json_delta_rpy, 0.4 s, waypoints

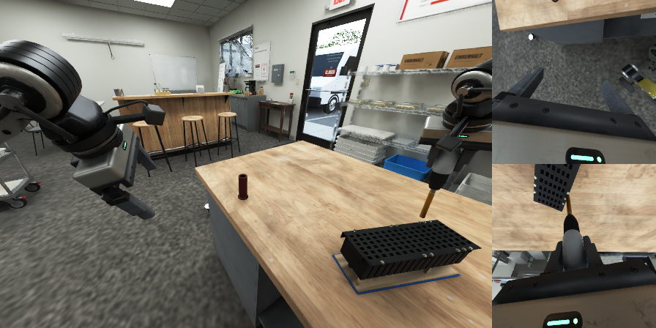R 601 -366 296, 33 -32 -89, 52 85 -11, 34. L 347 280 290, 42 0 -91, -78 -51 -36, 108. Base. Camera 129 22 479, 87 22 -45, 24 -97 0

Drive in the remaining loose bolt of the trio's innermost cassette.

{"right": {"position": {"x": -2.4, "y": 0.1, "z": -6.1}, "rotation": {"roll": 0.4, "pitch": -0.3, "yaw": 0.0}, "grip": 0.22}, "left": {"position": {"x": -0.2, "y": -0.1, "z": -0.1}, "rotation": {"roll": 0.0, "pitch": 0.0, "yaw": -0.5}}, "base": {"forward": 0.0, "left": 0.1, "turn_left": 0.0}}
